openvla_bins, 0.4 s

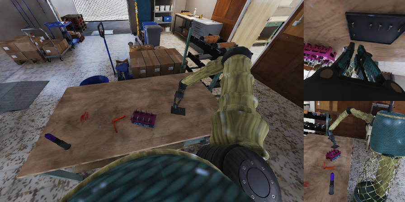R 232 50 1008, -31 94 15, 88 34 -33, 12. Base. Head -27 47. Camera 1612, 0 -68 -73

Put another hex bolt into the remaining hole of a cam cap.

153 129 152 103 91 102 26 128 128 128 128 128
